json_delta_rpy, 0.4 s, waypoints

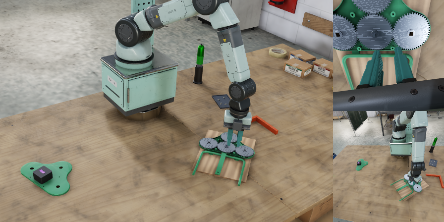R 468 125 828, 0 0 -100, 68 74 0, 24. Camera 1353 -860 1736, -68 51 -52, 57 82 5

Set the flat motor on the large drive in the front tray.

{"arm": {"position": {"x": -37.4, "y": -94.6, "z": 8.3}, "rotation": {"roll": -0.1, "pitch": 0.3, "yaw": 8.7}, "grip": 0.65}}
